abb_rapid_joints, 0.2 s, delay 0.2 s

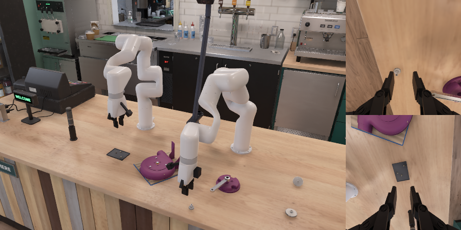R joints 28 -14 -17 130 -4 63 -61, 454 -263 234, 0 0 -100, 96 -26 0, 28. L joints 32 31 -23 101 15 51 -94, 623 214 92, 0 0 -100, -100 10 0, 38. Camera 1584 590 962, -81 -38 -44, -43 90 0
T_ROB_R: MoveAbsJ [27.7,-14.2,-16.8,130.2,-4.4,63.5,-61.5], vmax, fine, tool0;
T_ROB_R: g_MoveTo 27.9;
T_ROB_L: MoveAbsJ [31.8,30.8,-23.3,101.2,15.0,51.1,-93.7], vmax, fine, tool0;
T_ROB_L: g_MoveTo 38.1;

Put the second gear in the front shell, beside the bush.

T_ROB_L: MoveAbsJ [28.6,33.9,-24.2,96.9,16.7,52.8,-90.5], vmax, fine, tool0;
